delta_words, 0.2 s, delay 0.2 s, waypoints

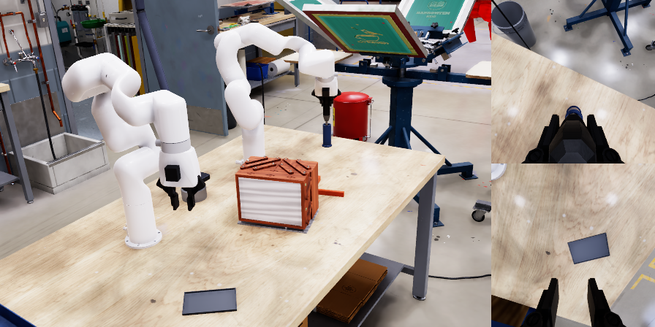R -209 616 1230, 0 100 0, 98 0 -22, 34. L 327 683 2298, 9 87 49, 98 0 -18, 32. Camera 907, -3 39 92, 100 7 0

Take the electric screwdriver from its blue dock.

R right 0 tipaway 0 L left 1 up 50 away 1 tipaway 0 close 32
